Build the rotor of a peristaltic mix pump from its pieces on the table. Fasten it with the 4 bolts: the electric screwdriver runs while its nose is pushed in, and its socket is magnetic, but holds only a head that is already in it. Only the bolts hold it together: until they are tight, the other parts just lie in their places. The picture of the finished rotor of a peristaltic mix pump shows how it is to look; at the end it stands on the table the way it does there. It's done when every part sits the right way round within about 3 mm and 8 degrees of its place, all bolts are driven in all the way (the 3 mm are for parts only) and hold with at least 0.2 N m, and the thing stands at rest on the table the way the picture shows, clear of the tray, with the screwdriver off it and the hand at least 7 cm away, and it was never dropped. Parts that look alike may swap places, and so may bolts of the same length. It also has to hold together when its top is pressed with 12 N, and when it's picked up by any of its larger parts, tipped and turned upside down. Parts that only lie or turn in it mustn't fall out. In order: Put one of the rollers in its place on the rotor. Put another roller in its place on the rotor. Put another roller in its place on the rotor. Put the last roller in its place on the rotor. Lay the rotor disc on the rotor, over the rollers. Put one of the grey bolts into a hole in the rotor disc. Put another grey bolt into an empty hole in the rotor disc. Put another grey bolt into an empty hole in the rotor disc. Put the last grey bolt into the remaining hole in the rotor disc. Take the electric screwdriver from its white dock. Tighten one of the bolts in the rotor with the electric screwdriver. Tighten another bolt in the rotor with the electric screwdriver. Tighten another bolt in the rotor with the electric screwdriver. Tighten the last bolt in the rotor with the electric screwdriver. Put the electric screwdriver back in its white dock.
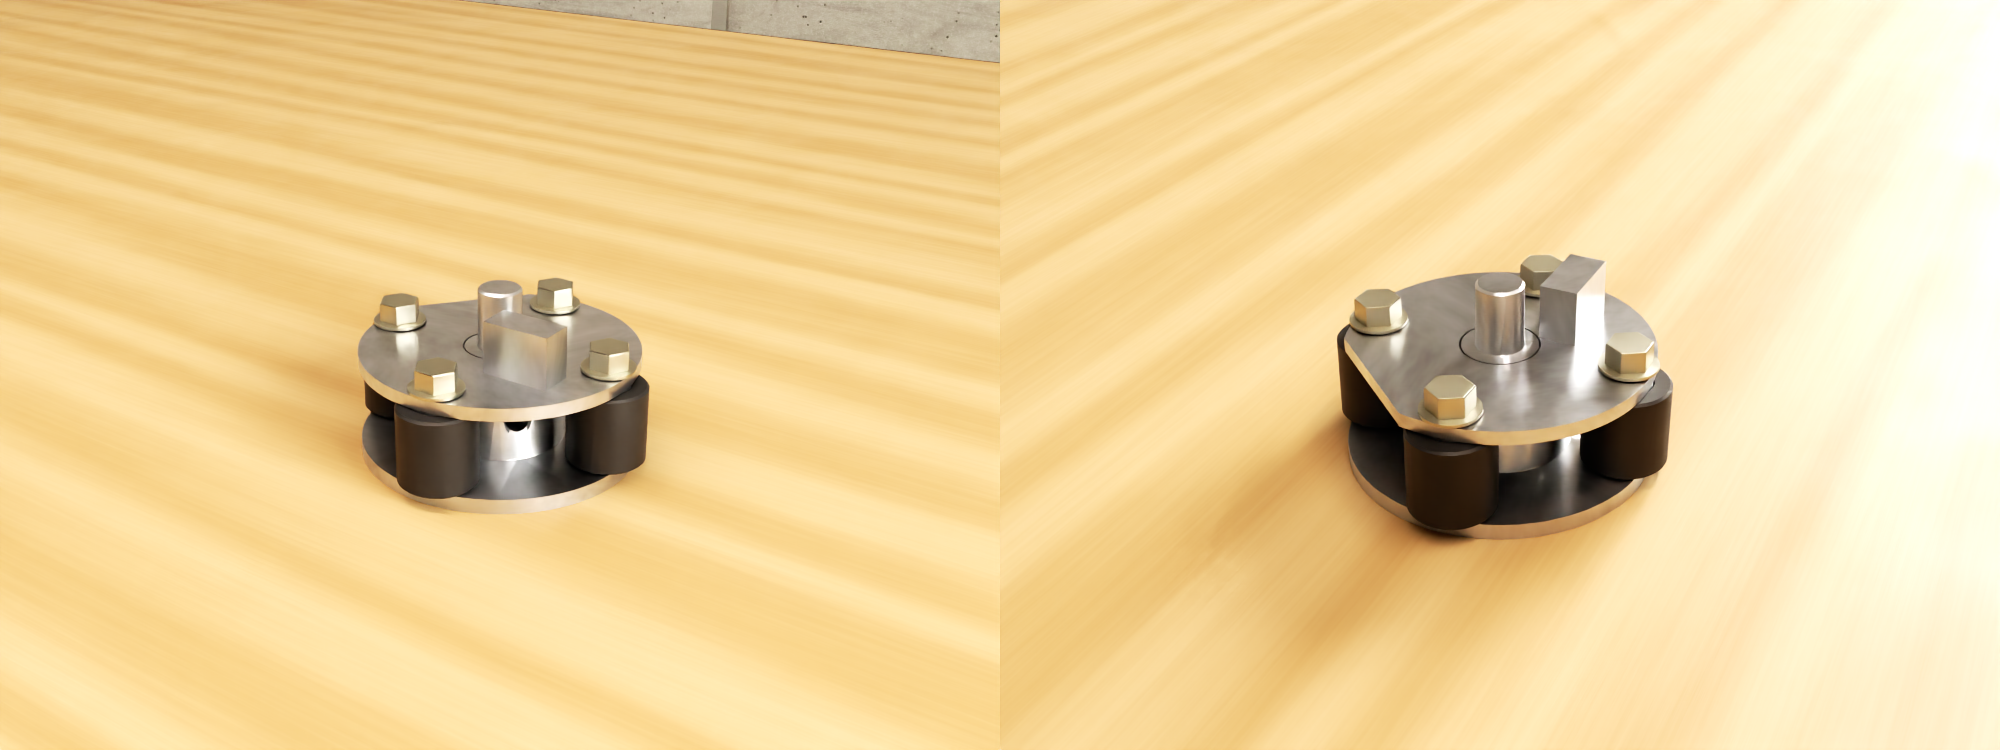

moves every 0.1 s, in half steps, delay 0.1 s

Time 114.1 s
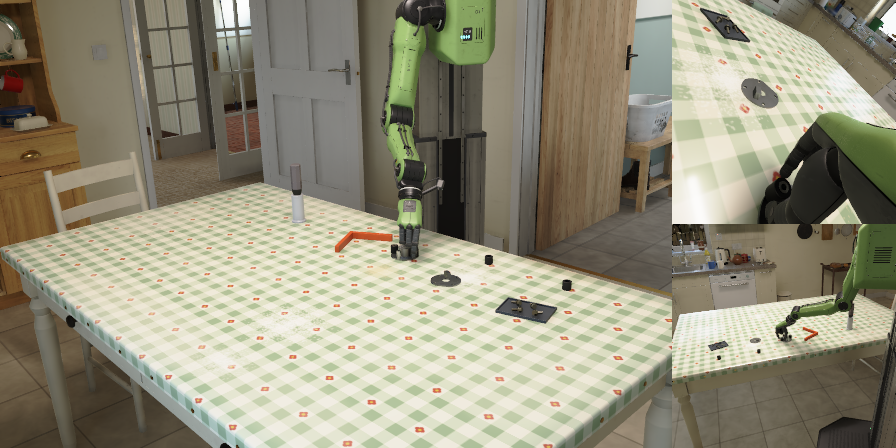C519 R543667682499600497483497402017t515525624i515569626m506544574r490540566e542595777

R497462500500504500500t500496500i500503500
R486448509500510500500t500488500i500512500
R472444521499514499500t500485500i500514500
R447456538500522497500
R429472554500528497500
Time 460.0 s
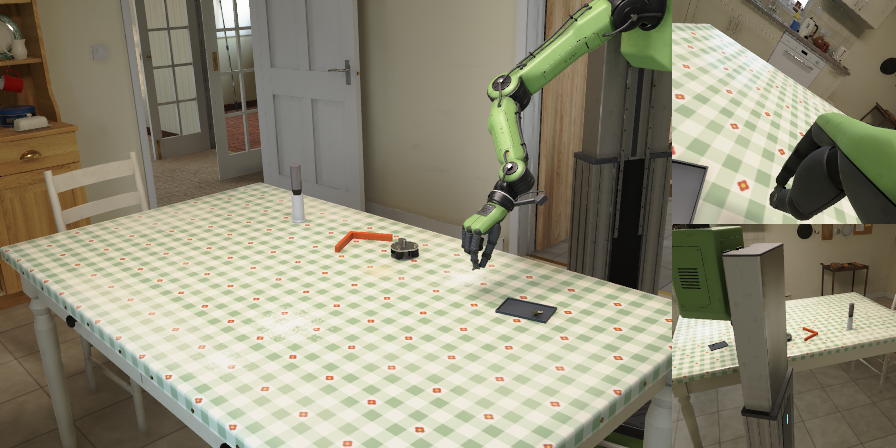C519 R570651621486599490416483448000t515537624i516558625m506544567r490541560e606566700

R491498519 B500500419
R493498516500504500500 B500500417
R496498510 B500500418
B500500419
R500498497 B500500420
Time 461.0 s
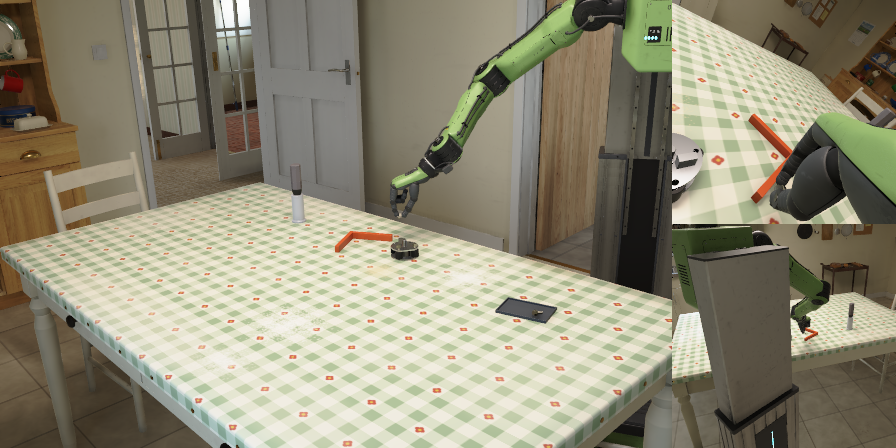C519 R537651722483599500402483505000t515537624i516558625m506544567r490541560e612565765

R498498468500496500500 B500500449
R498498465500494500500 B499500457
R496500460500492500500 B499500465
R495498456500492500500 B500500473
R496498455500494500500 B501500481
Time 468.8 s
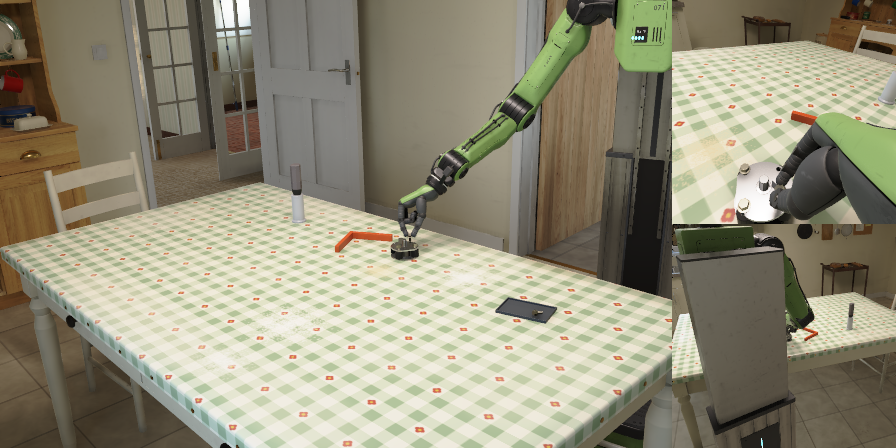C519 R541657693487589457404500528000t515537624i516558625m506544567r490541560e626588748

hold
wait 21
R499502499
R499506499
R499506499
hold
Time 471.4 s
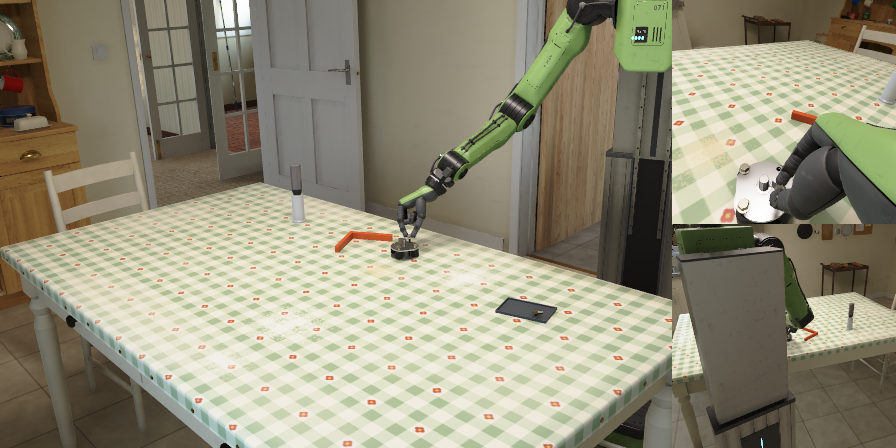C519 R541658693487589457404500528000t515537624i516558625m506544567r490541560e626588748

hold
R500502500500498500500
R501502499
Rt500505498
hold
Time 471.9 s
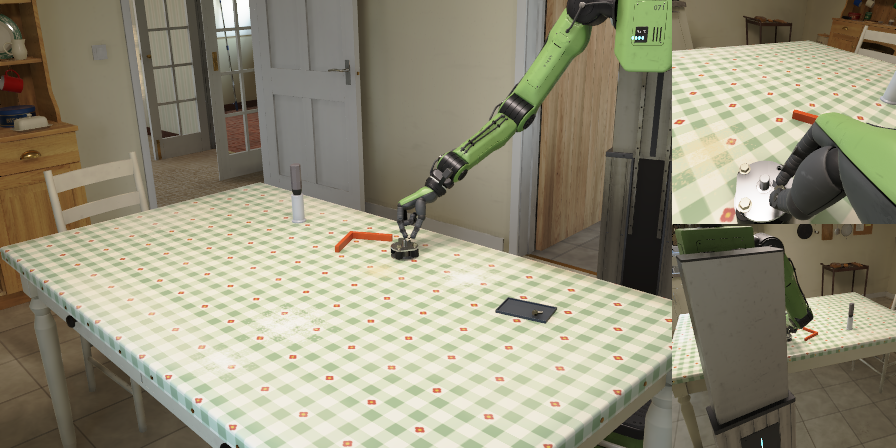C519 R541658692487589457404499528000t515537624i516557625m506544567r490541560e626588747

R499502499
R499502501493500502500
R502502504487500505500
R503502506483500506500
R502502507480500506500
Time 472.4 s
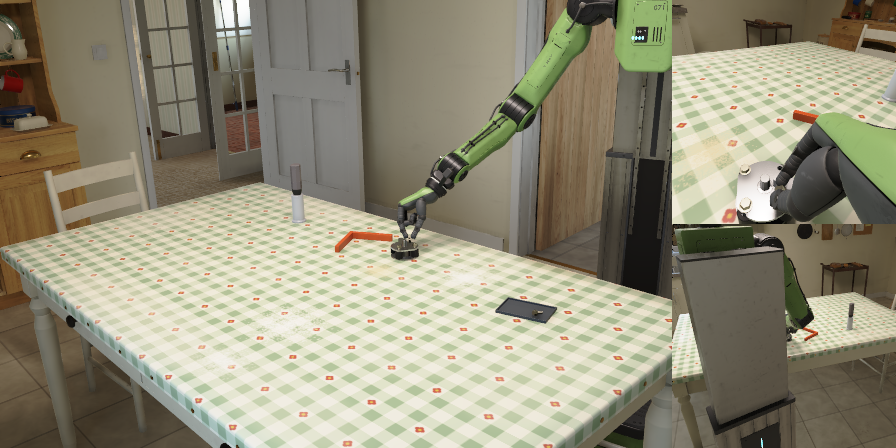C519 R541658693486587453404499528000t515536624i516557625m506544567r490541560e627588748

R503502508478500506500t501506499
R503502508478498506500
R503502508479496508500
R500502508480496506500
R500502508479496505500
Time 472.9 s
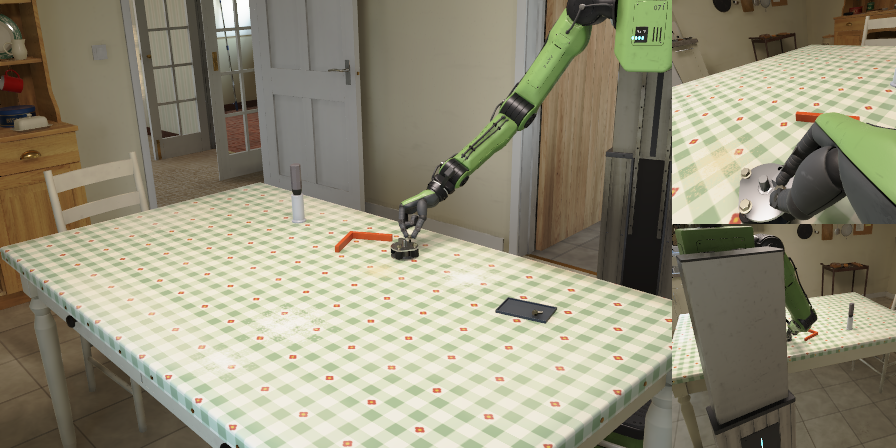C519 R542659694482575436403499526000t515537624i516557625m506544567r490541560e628588752

R502504507479496505500
R500504506482498505500
R500502503487498505500
hold
hold
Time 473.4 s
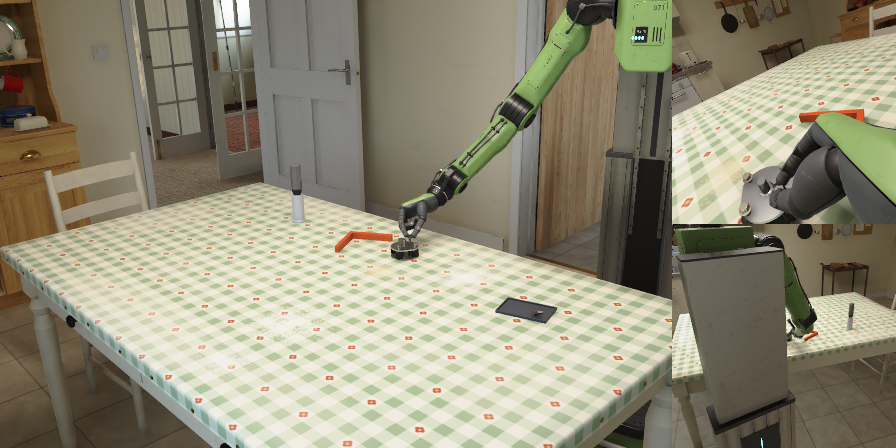C519 R542659695481562424403499523000t515537624i516557625m506544567r490541560e628588751

hold
hold
hold
hold
R500500500
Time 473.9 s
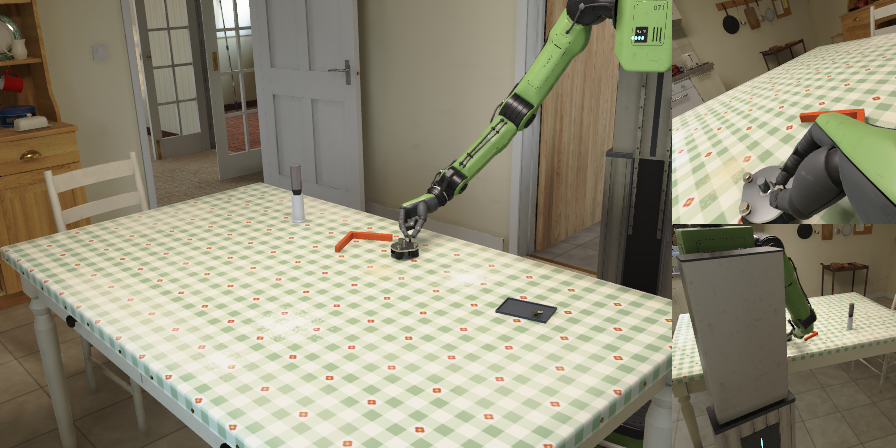C519 R542659695481562424403499523000t515537624i516557625m506544567r490541560e628588751

hold
hold
hold
hold
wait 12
R500502500
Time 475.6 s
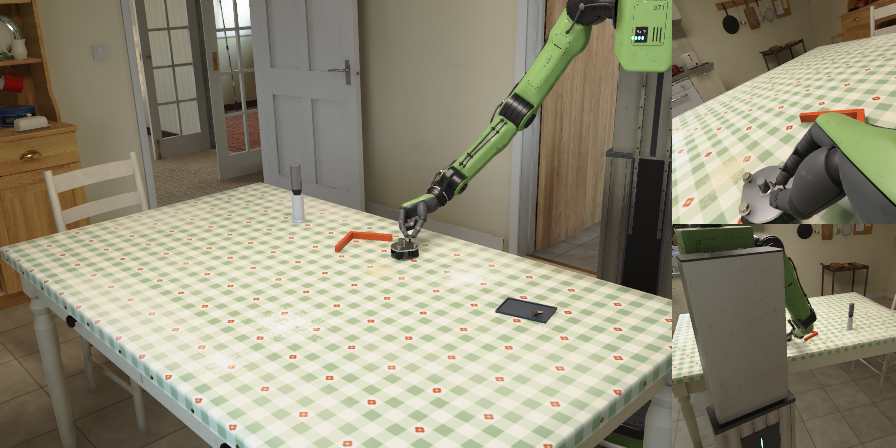C519 R542659695481562424403499523000t515537624i516557625m506544567r490541560e628588751

R500504500
R501506499
R500506500
R499506499499502499500
R499506499i500496499
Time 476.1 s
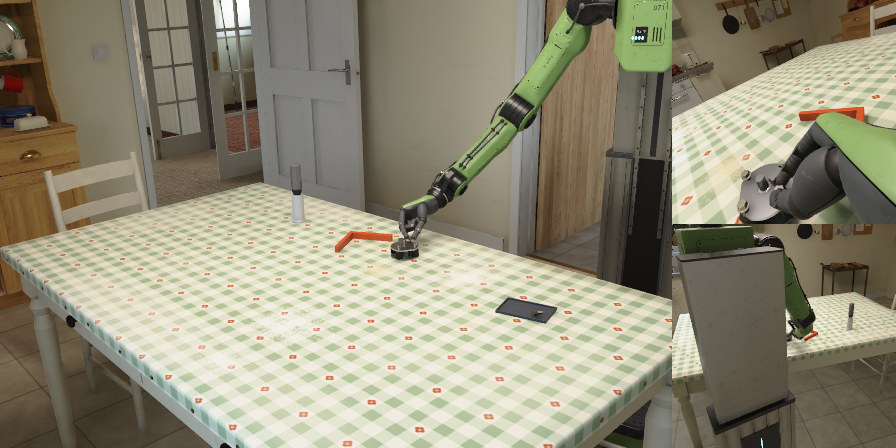C519 R542660696481562424403499523000t515537624i516557625m506544567r490541560e628588750

R500506500
hold
Rt500503499i501498499
Rt499500500i500499500
Rt500498500i500501500
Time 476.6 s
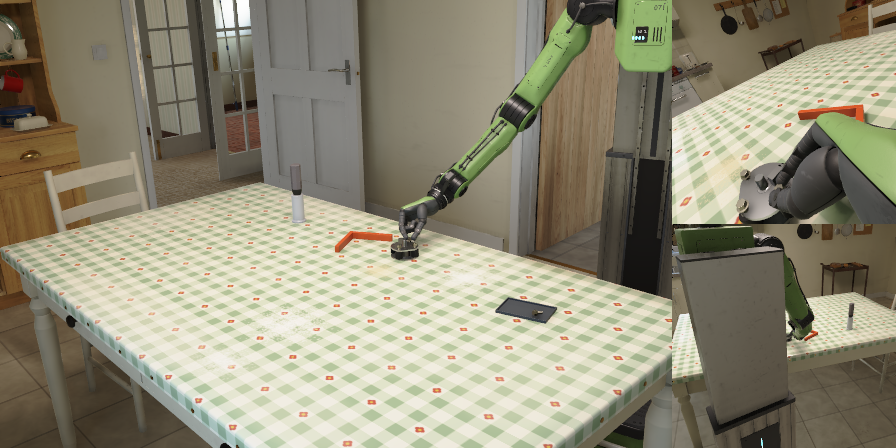C519 R542661695480561424403499524000t516536625i516558625m507544567r490541560e627589749

Rt499497500i499503500
Ri499504500
Rt500498500
Rt500499500i500501500
hold
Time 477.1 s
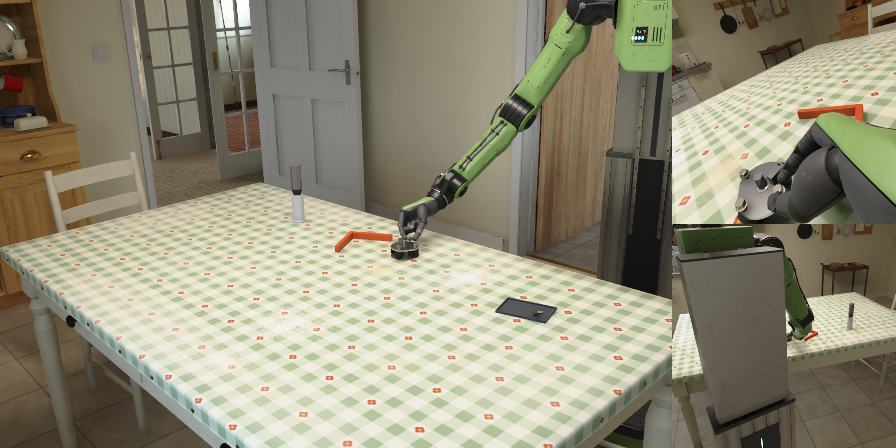C519 R542661695481562424403499524005t516533625i515561625m507544567r490541560e627589749

Ri500499500
hold
hold
hold
hold
hold
